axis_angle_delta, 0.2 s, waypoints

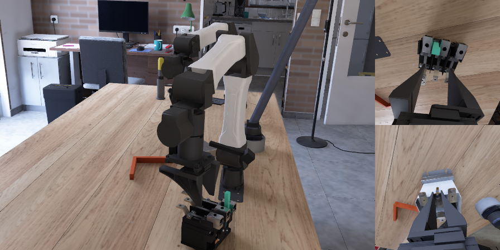R 278 -8 882, 0 1 -100, -74 -67 -1, 17. L 118 564 864, 0 -1 -100, 39 92 0, 56. Camera 65 1336 1302, 12 -94 -33, -99 -14 3

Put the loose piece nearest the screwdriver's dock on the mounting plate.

right position: 0.4 0.1 0.1; rotation: 0.03 -1.00 -0.02 1.1; gripper: 0.7
left position: 0.0 0.0 0.0; rotation: -0.95 0.31 -0.07 0.6
